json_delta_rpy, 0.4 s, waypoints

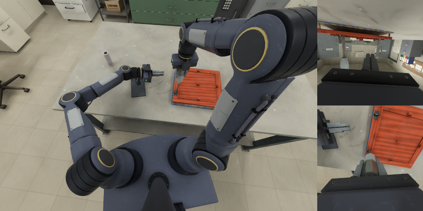R 445 -193 198, 1 0 -100, -2 -100 0, 34. L 558 -114 96, -2 -98 -18, 100 -2 0, 2. Base. Camera 36 -10 688, 45 -7 -89, -16 -99 0

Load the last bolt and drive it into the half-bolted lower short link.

{"right": {"position": {"x": 0.3, "y": 0.1, "z": 14.2}, "rotation": {"roll": 0.1, "pitch": -0.2, "yaw": 0.0}, "grip": 0.01}, "left": {"position": {"x": 0.0, "y": 0.1, "z": -0.2}, "grip": 0.00}, "base": {"forward": 0.0, "left": 0.1, "turn_left": 0.0}}
